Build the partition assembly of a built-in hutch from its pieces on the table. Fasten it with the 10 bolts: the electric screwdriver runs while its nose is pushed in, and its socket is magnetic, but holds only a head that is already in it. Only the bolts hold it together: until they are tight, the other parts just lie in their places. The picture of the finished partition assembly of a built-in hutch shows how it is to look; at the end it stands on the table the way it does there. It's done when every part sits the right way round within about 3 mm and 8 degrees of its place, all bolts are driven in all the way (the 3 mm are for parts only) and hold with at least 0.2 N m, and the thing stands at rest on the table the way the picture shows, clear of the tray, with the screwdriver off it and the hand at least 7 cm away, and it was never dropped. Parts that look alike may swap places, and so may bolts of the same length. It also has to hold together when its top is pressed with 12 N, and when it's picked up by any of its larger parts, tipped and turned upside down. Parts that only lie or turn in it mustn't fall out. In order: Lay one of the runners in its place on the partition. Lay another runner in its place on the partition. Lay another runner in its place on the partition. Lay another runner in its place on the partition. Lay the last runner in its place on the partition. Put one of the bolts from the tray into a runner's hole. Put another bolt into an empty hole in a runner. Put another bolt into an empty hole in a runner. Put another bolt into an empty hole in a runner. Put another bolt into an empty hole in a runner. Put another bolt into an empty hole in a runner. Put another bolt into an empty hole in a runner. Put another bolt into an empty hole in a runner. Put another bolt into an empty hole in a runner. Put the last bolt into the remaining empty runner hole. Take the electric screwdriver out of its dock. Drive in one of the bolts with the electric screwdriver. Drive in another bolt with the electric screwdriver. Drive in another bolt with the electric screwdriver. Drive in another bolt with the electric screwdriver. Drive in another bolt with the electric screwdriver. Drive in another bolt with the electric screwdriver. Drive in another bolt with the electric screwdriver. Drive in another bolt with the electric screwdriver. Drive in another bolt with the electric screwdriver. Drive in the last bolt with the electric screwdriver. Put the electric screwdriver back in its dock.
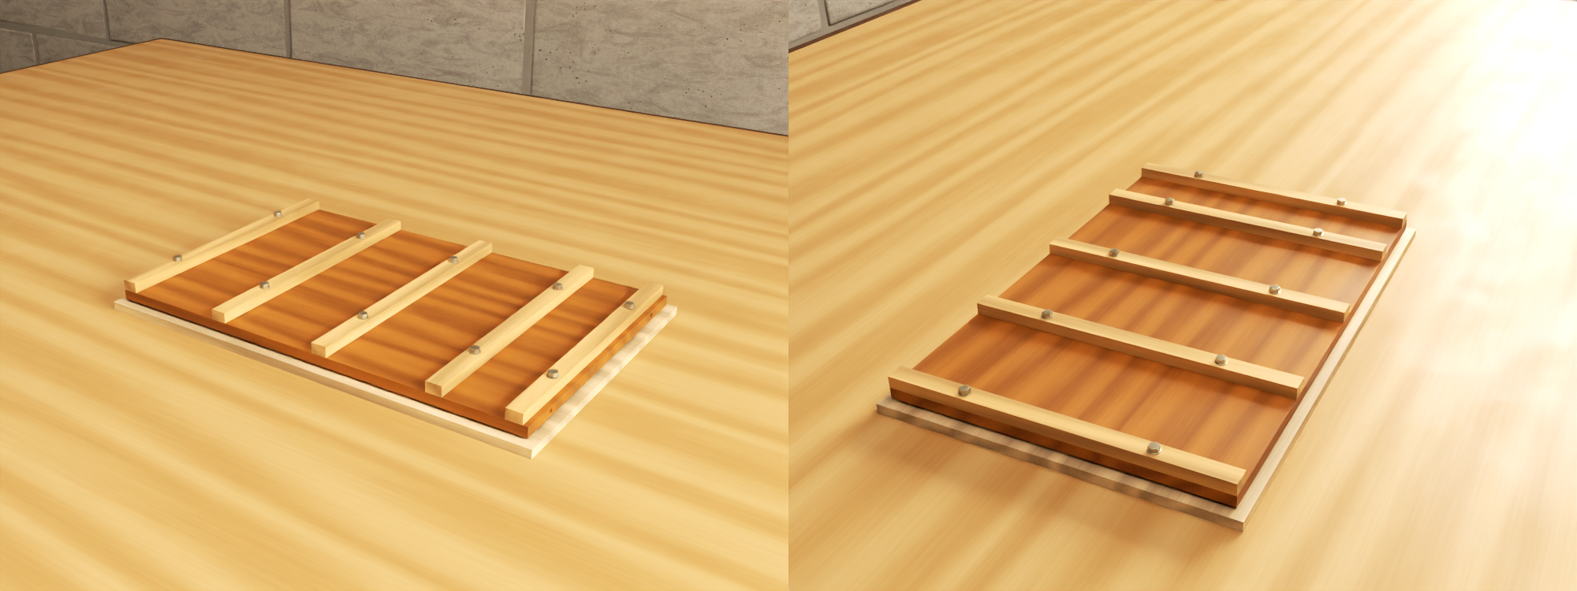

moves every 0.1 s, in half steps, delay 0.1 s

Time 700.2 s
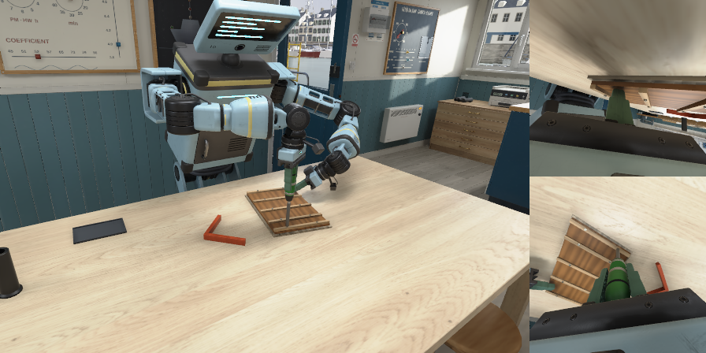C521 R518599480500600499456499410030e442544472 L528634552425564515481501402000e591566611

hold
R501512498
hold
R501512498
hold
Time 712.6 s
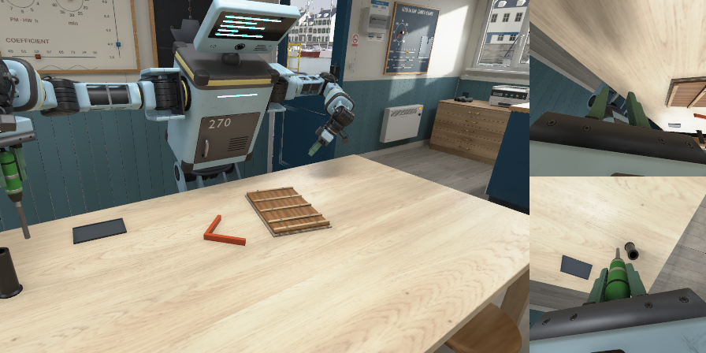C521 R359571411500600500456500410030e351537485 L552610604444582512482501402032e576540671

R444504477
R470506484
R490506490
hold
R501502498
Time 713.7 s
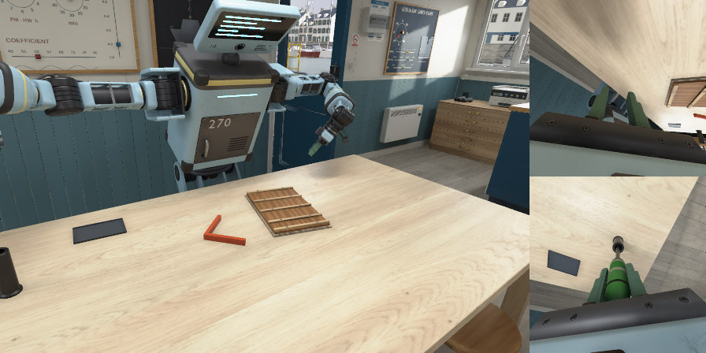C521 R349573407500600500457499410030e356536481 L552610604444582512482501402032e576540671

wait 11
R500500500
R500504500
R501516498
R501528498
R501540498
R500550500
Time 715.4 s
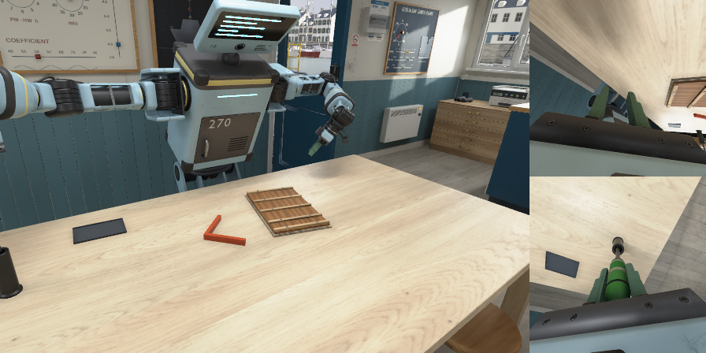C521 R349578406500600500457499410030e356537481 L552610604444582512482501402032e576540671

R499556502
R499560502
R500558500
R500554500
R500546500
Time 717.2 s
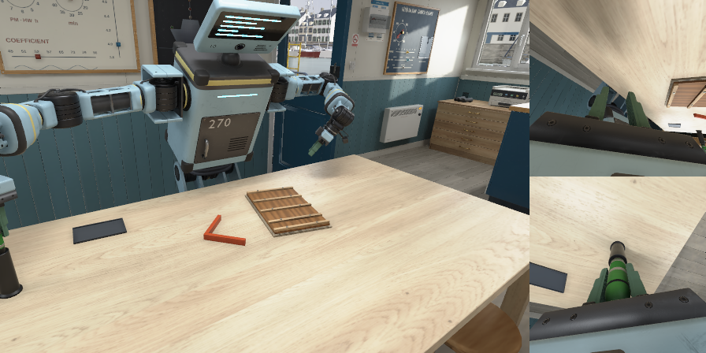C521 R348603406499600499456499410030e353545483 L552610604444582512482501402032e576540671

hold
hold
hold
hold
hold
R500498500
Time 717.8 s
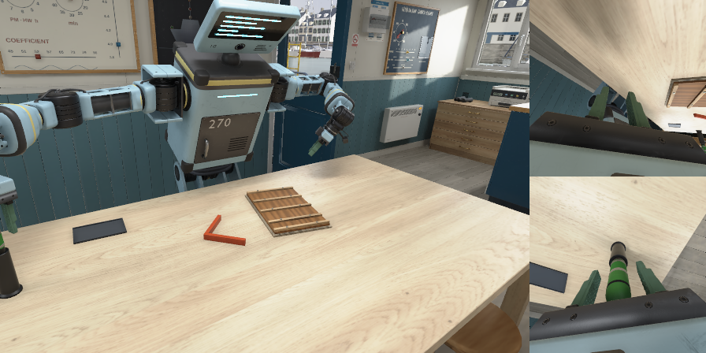C521 R349603406500600500456500410064e353545483 L552610604444582512482501402032e576540671

R500490500
R501476498
R501452498
R501430498
R500420500
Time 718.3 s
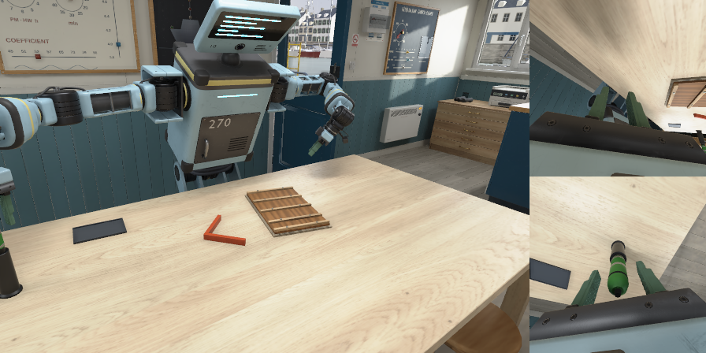C521 R349596406500600500456500410064e353543483 L552610604444582512482501402032e576540671

R500422500e506472497
R498442499 Le498506504
R498464499
R500484500
R500494500
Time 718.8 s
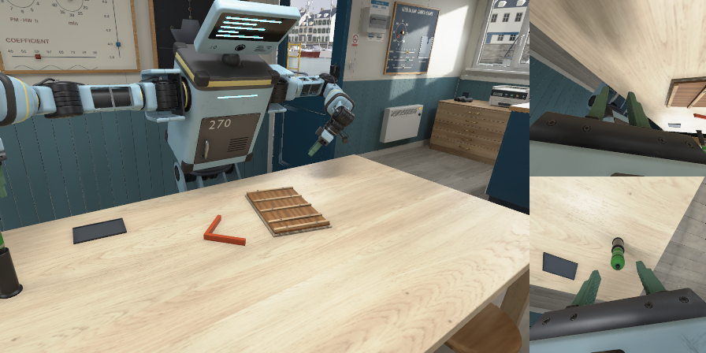C521 R349580406500600500456500410064e355538482 L552610604444582511482501402032e575541671

hold
hold
hold
hold
hold
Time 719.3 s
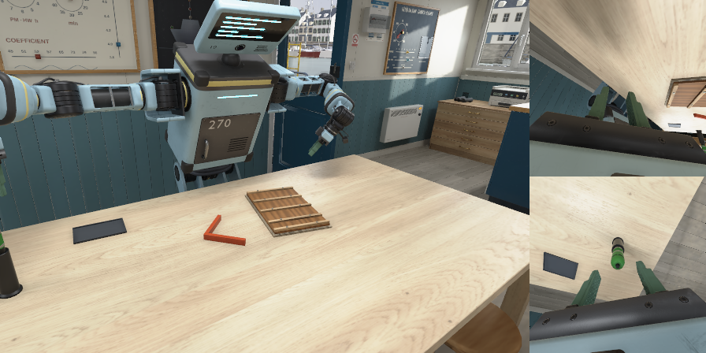C521 R349580406500600500456500410064e355538482 L552610604444582512482501402032e575541671

hold
hold
hold
hold
hold
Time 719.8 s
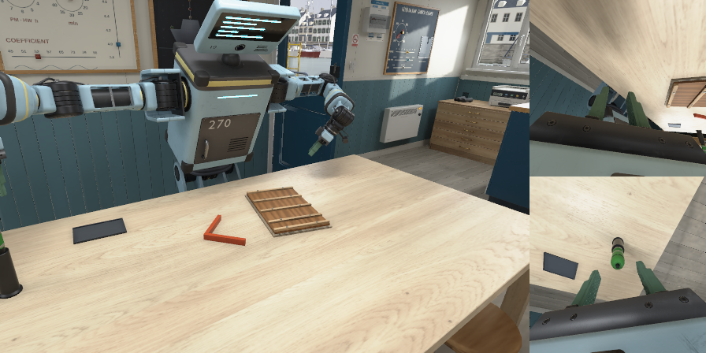C521 R349580406500600500456500410064e355538482 L552610604444582512482501402032e575541671

done
